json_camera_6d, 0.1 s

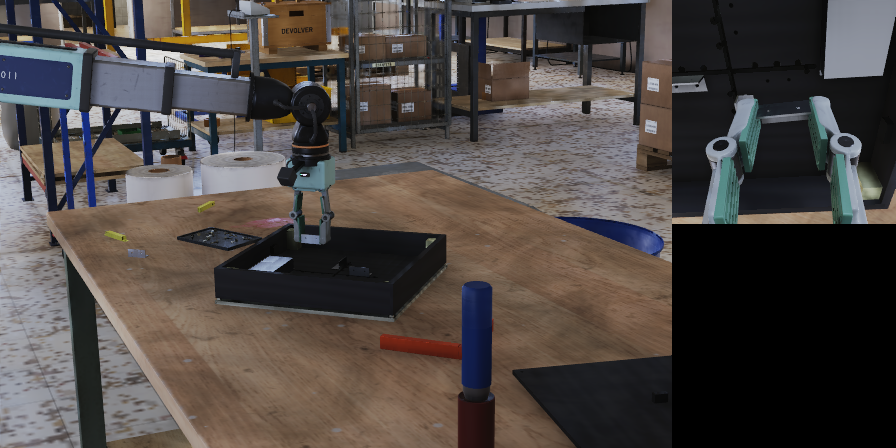R -41 16 1952, 2 97 25, -93 -8 37, 35. Base. Camera 583, -2 -97 -25
{"arm": {"position": [-0.041, 0.016, 1.952], "rotation": [-0.373, 0.237, -0.897, -0.928, -0.078, 0.365], "gripper": 0.035}, "base": [0.000, 0.000, 0.000]}

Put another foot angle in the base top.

{"arm": {"position": [-0.038, 0.037, 1.953], "rotation": [-0.352, 0.238, -0.905, -0.936, -0.073, 0.345], "gripper": 0.025}, "base": [0.000, 0.000, 0.000]}
